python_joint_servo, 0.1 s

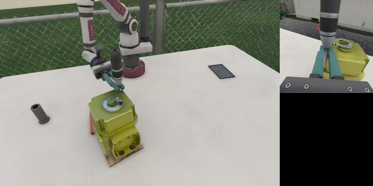R joints 47 36 133 80 93 -18, 414 -113 207, 91 39 -15, 40 -92 1, 10. Camera 866 -125 561, -74 15 -65, 22 97 -4
arm.servo_j([0.817, 0.634, 2.325, 1.389, 1.619, -0.317])
arm.gripper.move(0.010)

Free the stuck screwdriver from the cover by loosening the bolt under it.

arm.servo_j([0.815, 0.636, 2.326, 1.395, 1.621, -0.311])
arm.gripper.move(0.000)
